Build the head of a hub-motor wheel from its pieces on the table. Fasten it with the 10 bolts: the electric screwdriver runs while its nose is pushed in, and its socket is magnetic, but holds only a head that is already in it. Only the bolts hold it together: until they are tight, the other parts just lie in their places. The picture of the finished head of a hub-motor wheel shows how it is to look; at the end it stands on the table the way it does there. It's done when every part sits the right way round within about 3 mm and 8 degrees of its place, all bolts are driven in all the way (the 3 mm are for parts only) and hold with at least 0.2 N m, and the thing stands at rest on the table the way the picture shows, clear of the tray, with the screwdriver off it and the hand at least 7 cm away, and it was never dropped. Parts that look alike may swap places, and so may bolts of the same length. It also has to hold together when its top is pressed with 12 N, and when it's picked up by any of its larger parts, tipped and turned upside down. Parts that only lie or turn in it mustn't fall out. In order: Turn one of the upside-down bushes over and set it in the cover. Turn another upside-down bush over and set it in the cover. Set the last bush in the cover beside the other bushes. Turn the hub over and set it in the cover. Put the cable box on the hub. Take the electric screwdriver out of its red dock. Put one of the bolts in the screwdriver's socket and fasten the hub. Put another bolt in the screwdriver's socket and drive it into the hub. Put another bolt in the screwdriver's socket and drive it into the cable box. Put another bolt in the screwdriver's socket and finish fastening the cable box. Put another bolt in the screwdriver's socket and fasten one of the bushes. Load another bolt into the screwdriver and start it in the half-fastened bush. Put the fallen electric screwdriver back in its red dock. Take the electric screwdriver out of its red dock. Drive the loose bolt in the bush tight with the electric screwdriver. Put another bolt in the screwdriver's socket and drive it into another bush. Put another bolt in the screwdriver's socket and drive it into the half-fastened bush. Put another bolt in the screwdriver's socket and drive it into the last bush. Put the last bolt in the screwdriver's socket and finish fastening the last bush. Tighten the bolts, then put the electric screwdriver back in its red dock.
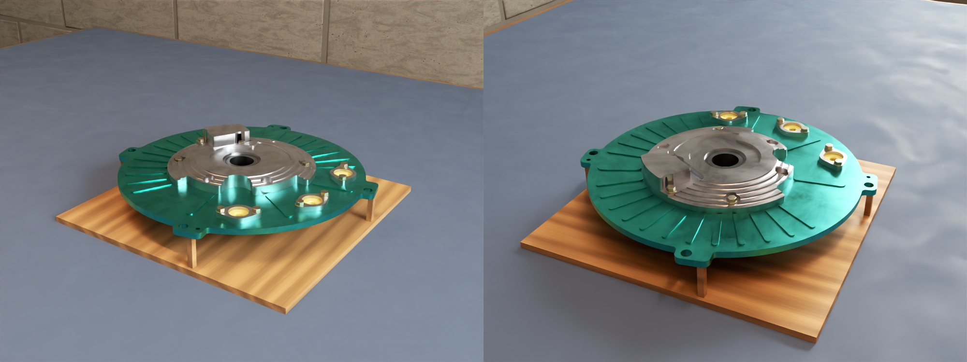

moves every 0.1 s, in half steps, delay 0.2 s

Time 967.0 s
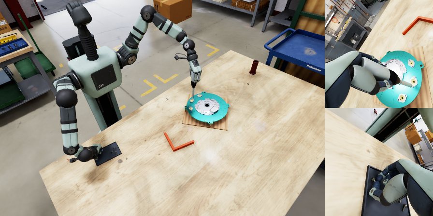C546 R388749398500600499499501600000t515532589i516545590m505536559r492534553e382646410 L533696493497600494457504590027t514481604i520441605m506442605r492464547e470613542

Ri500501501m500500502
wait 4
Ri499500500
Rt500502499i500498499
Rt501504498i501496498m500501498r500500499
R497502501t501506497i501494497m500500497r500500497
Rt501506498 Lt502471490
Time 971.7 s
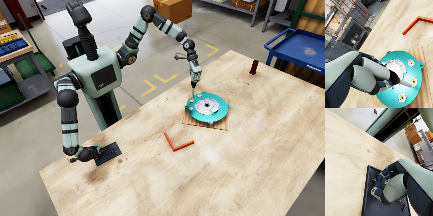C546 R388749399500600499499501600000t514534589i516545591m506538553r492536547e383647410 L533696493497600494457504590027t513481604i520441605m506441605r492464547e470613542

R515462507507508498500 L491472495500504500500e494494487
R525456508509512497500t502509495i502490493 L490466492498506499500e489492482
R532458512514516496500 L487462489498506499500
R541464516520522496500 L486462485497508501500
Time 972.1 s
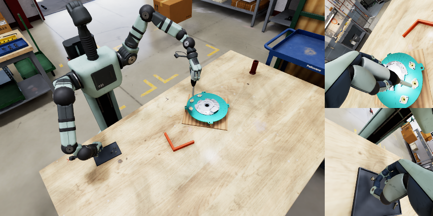C546 R391742400501600503503497600000t515535590i516545591m506538553r492536547e380643410 L532691492497600494458504591027t513481604i520441605m506441605r492464547e468612542

R547468517523524495500 L485462482497510501500
R548472520523524495500 L481464481497512501500
R547476524522524497500 L480466479497512501500
R547478524523526499500 L480470479496514501500
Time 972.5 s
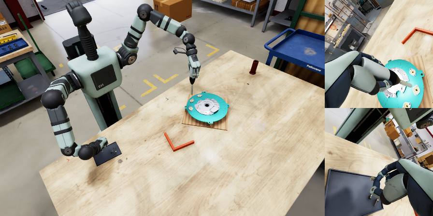C546 R401735404505598517519482597000t516535590i517545591m506538553r492536547e370643406 L529684488496600493465505593027t513481604i520441605m506441605r492464547e465610541

R549480522525526500500 L478470476496514499500
R549482522525524500500 L476472477496514499500
R548484522525524500500 L474472477496514501500
R548486520525524502500 L478474476496514501500
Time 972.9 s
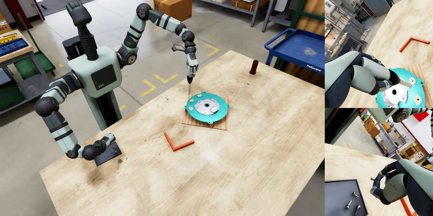C546 R413730409510594534537465586000t516535590i517545591m506538553r492536547e362649401 L525678483495599491475507596027t513481604i520441605m506441605r492464547e464610542

R548486520525522502500 L479474474496514501500
R548486520525522502500 L480474472497514501500
R546488519526522504500 L478474470496516501500
R550492521525522506500 L478474470496516501500
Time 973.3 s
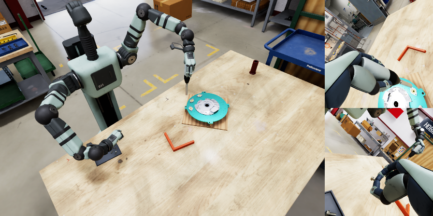C546 R424727414516586548551451571000t516535590i517545591m506538553r492536547e359657398 L520673477493599489485510598027t513481604i520441605m506441605r492464547e464610542

R551492523527522507500 L478476470496516501500
R551492523527520507500 L478478472494516498500
R548492520527518507500 L475478473494514498500
R548490522527518509500 L475478473496514501500
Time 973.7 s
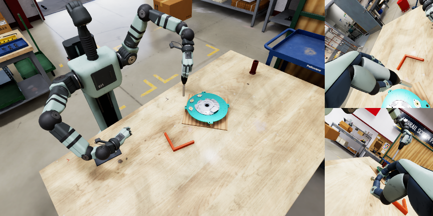C546 R437724419521574564565441547000t516535590i517545591m506538553r492536547e360668397 L515667469491599486499514599027t513481604i520441605m506441605r492464547e466611541

R548492520527518509500 L476480475496516501500
R550492521529518509500t501508496 L478482476496516501500
R554492522528516511500 L478484476496514499500
R556492522528514511500 L480484479496510499500
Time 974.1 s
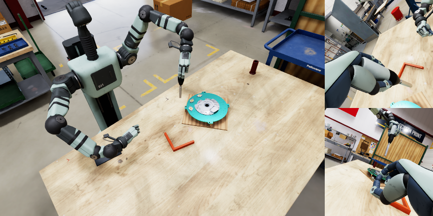C546 R447722423525563574573438528000t516535590i517545591m506538553r492536547e363673397 L511664464490598485509516598027t513481604i520441605m506441605r492464547e468612540

R553492524530514512500 L482486484496508499500
R551492525529514514500 L488490492498506499500
R548492526527512513500 L493492496
R549494524527512513500
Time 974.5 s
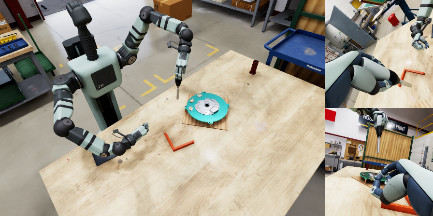C546 R460720428528548583581442506000t516535590i517545591m506538553r492536547e368681398 L508661459489598483516519597027t513481604i520441605m506441605r492464547e469612538

R549496524529512514500
R546496526529510514500
R546496526529508516500
R548494526529506516500
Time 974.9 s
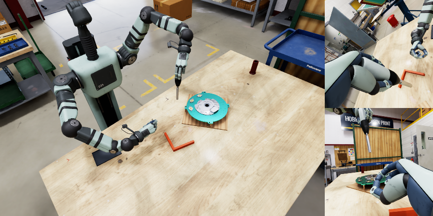C546 R471719434531532590587452487000t516535590i517545591m506538553r492536547e374687401 L507661458489598483517519597027t513481604i520441605m506441605r492464547e469613538

R550494527530506516500
R550492527531506514500
R550492529529504516500i502489492
R550492529529502516500
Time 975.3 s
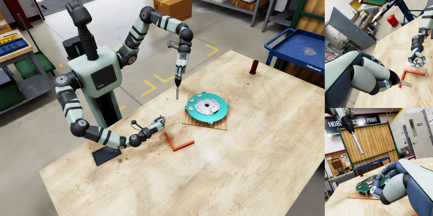C546 R483717440532514594591468474000t516535590i517545591m506538553r492536547e381692406 L508661458489598483517519597027t513481604i520441605m506441605r492464547e469613538

R550494529529502516500
R548494528529502516500
R546494528527500515500
R537494527522500511500
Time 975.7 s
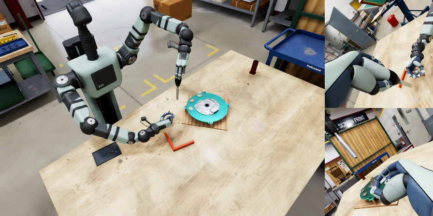C546 R495716446532497595594486468000t515534590i516545591m506538553r492536547e389698413 L508661459489598483517519597027t513481604i520441605m506441605r492464547e469613538

R528494524518500508500
R518496516511500506500
R509498511505500504500
hold
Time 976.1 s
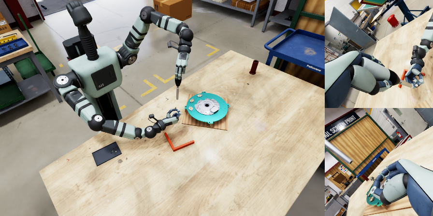C546 R503714451533485593594499467000t515534590i516545591m506538553r492536547e396701421 L508661459489598483517519597027t513481604i520441605m506441605r492464547e469613538

hold
hold
hold
hold
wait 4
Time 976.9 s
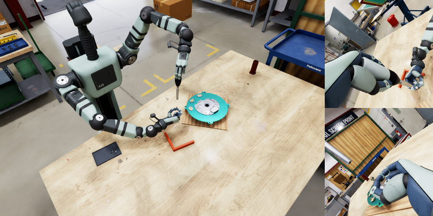C546 R504714452533484593594500467000t515534590i516545591m506538553r492536547e397702422 L508661459489598483517519597027t513481604i520441605m506441605r492464547e469613538

hold
hold
hold
R497498501
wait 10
Rt501508497
hold
Rt501507497
Rt500504499i502492494
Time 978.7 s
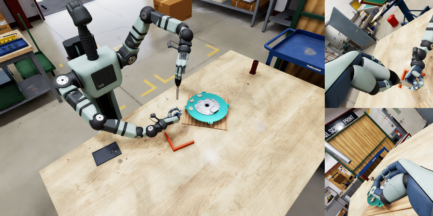C546 R504714452533484593594500467000t515534590i516545591m506538553r492536547e398702422 L508661459489598483517519597027t513481604i520441605m506441605r492464547e469613538

Rt500501500i501496497m500500501r500499502
Rm500500503r500499503
Rm500499504r500499503 L496498501498502499500
Rr500499502 L494502500498506499500
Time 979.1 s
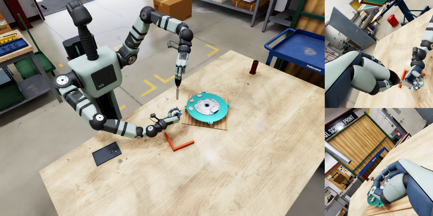C546 R504714452533484593594500467000t515534590i516545592m506538553r492536547e398702422 L508661459489598483517519597027t513481604i520441605m506441605r492464547e469613538

Rr500500502 L493508502499510497500
Rm500500501 L491514501497512495500
Rr500500501 L491520501496516494500
L489526501494520494500
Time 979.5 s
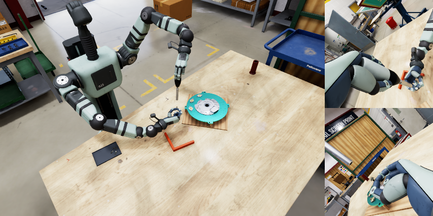C546 R504714452533484593594500467000t515534590i516545592m506536557r492535551e398702422 L507663459489598482522520595027t513481604i520441605m506441605r492464547e470613537

L492526499494520494500
L494520500495518496500
L494514500497514497500
R496496501 L494508500499508497500
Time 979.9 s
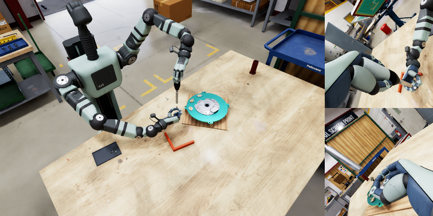C546 R504714452533484593594500467000t515534590i516545592m506537558r492535552e398702422 L506668458491598480535522591027t513481604i520441605m506441605r492464547e473615536

L494502500499504497500
hold
hold
hold
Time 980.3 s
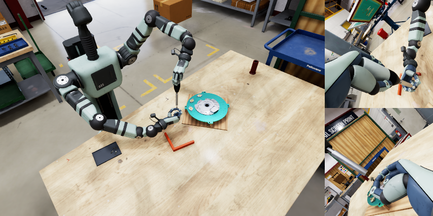C546 R504714452533484593594500467000t515534590i516545592m506537558r492535552e397702422 L506671458491597479542523588027t513481604i520441605m506441605r492464547e475617535

hold
hold
Rt499501500
hold
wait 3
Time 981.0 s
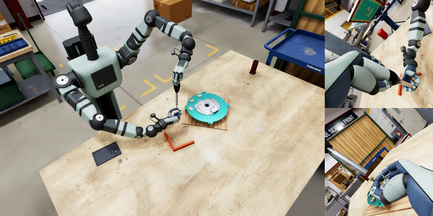C546 R504714452533484593594500467000t515534590i516545592m506537558r492535552e398702422 L506671458491597479542523588027t513481604i520441605m506441605r492464547e475617535

hold
hold
Lt504471490
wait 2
Lt503471489
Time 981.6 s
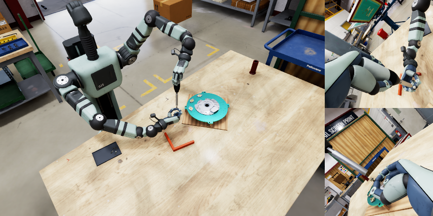C546 R504714452533484593594500467000t515534590i516545592m506537558r492535552e398702422 L506671458491597479542523588027t514481605i520441605m506442605r492464547e475617535

hold
Lt502471489
hold
hold
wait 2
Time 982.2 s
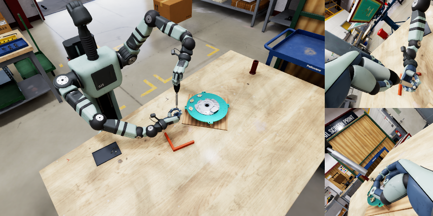C546 R504714452533484593594500467000t515534590i516545592m506537558r492535552e398702422 L506671458491597479542523588027t514481605i520441605m506442605r492464547e475617535

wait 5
Lt502471489
hold
L497500503498502499500
L498504508496504499500
L496508511496506499500t502471490
L496510513494508498500
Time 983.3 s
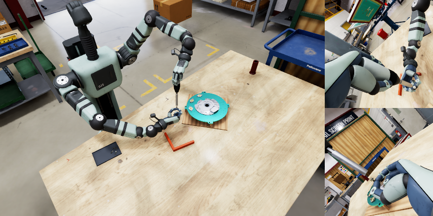C546 R504714452533484593594500467000t515534590i516545592m506537558r492535552e398702422 L506671458491597478543523587027t514481605i520441605m506442605r492464547e475617535

L494510511496506499500
L494508506498504499500
L495504503
hold
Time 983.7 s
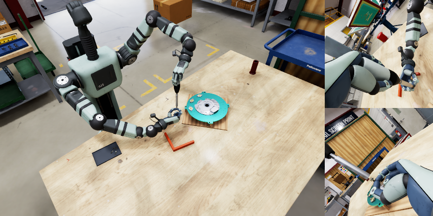C546 R504714452533484593594500467000t515534590i516545592m506537558r492535552e398702422 L506674460491597476547526585027t514481605i520441605m506442605r492464547e476618537

L496500499
Rt500501500
L496498499
L496496499
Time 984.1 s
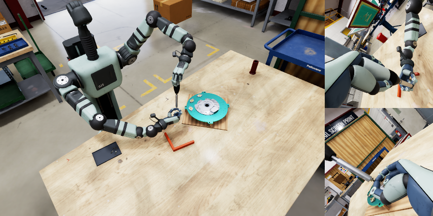C546 R504714452533484593594500467000t514534590i516545592m506537558r492535552e398702422 L506675460491596475548526584027t514481605i520441605m506442605r492464547e477618536

L497496497
L495496496
L493494496503506497500t502471489
L492494493504512493500
